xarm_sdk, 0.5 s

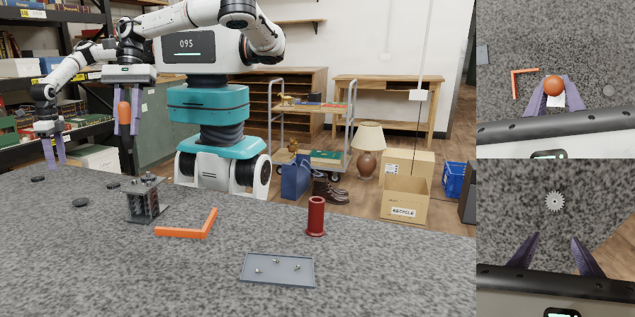R 334 -483 58, 0 0 -100, -87 -50 0, 69. L 455 12 253, 36 11 -93, 32 -95 1, 31. Base. Camera 1063 647 451, -84 -44 -32, -45 89 -3
right.set_servo_cartesian([334.2, -482.6, 57.8, -179.8, -0.1, -60.2])
right.set_gripper_position(461)
left.set_servo_cartesian([455.4, 12.1, 252.9, 179.6, -21.9, 18.8])
left.set_gripper_position(206)
base.move(0.0, 0.0, 0.0)

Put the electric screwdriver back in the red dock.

right.set_servo_cartesian([334.0, -482.3, 57.6, -179.8, -0.1, -60.2])
left.set_servo_cartesian([424.0, 122.9, 269.2, 179.3, -19.1, 35.6])
left.set_gripper_position(140)
base.move(0.1, 0.0, 0.0)
